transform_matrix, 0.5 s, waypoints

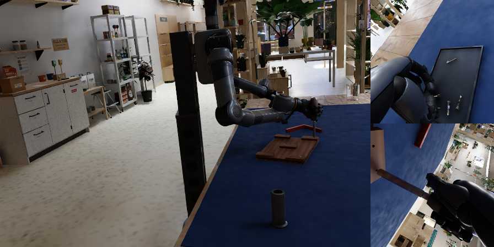R 544 -111 140, 83 -45 -32, 46 89 -7, 0, tips 66 96 78, 23 32 77, 6 28 67, -12 25 62. L 423 562 9, -7 -2 -100, -70 -71 6, 0, tips 17 -37 107, 25 -56 109, 6 -44 75, -13 -41 66. Base. Camera 38 -1691 576, -10 96 -25, 99 7 -11
right matrix: -0.317 0.455 0.832 0.544 0.090 0.888 -0.451 -0.111 -0.944 -0.068 -0.322 0.140; gripper: 0.000; thumb: 0.066 0.096 0.078; index: 0.023 0.032 0.077; middle: 0.006 0.028 0.067; ring: -0.012 0.025 0.062
left matrix: 0.710 -0.701 -0.067 0.423 -0.704 -0.710 -0.023 0.562 -0.032 0.064 -0.997 0.009; gripper: 0.000; thumb: 0.017 -0.037 0.107; index: 0.025 -0.056 0.109; middle: 0.006 -0.044 0.075; ring: -0.013 -0.041 0.066
base: 0.000 0.000 0.000

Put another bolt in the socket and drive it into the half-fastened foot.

right matrix: -0.316 0.460 0.829 0.543 0.091 0.885 -0.456 -0.111 -0.944 -0.069 -0.322 0.135; thumb: 0.067 0.095 0.079; index: 0.023 0.033 0.070; middle: 0.006 0.032 0.061; ring: -0.012 0.029 0.056
left matrix: 0.709 -0.701 -0.067 0.423 -0.704 -0.710 -0.024 0.563 -0.031 0.064 -0.997 0.000; middle: 0.006 -0.044 0.074; ring: -0.013 -0.041 0.067
